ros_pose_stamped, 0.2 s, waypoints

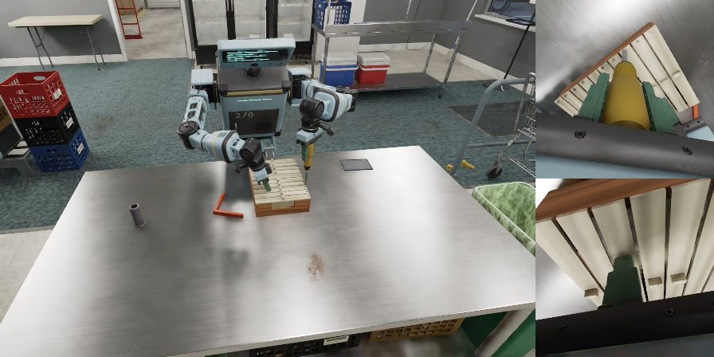R 590 6 852, 1 33 -94, -100 0 -1, 0. L 587 170 999, 0 1 -100, 65 -76 0, 37. Base. Camera 1625 -145 1681, -79 11 -60, 14 99 0
right_pose: {position: {x: 0.5901, y: 0.0058, z: 0.8517}, orientation: {x: -0.699, y: 0.695, z: 0.116, w: 0.124}}
right_gripper: {position: 0.0000}
left_pose: {position: {x: 0.5869, y: 0.1698, z: 0.9994}, orientation: {x: -0.939, y: -0.344, z: -0.001, w: 0.003}}
left_gripper: {position: 0.0370}
base: {forward: 0.0000, left: 0.0000, turn_left: 0.000}

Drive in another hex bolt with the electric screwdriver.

right_pose: {position: {x: 0.5897, y: 0.0065, z: 0.8481}, orientation: {x: -0.700, y: 0.694, z: 0.116, w: 0.122}}
left_pose: {position: {x: 0.5870, y: 0.1699, z: 0.9998}, orientation: {x: -0.939, y: -0.344, z: -0.001, w: 0.003}}
left_gripper: {position: 0.0271}
